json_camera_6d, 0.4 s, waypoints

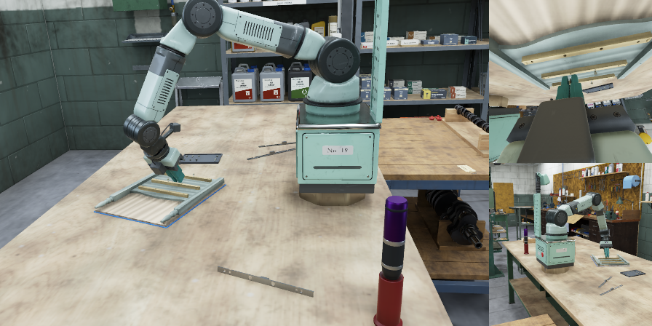R -200 41 1327, 31 57 76, -89 -11 44, 6. Camera 1284, -5 -94 -33
{"arm": {"position": [-0.200, 0.041, 1.327], "rotation": [-0.336, 0.815, -0.472, -0.890, -0.110, 0.443], "gripper": 0.006}}

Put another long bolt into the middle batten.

{"arm": {"position": [-0.199, 0.044, 1.329], "rotation": [-0.334, 0.819, -0.467, -0.889, -0.109, 0.444], "gripper": 0.004}}
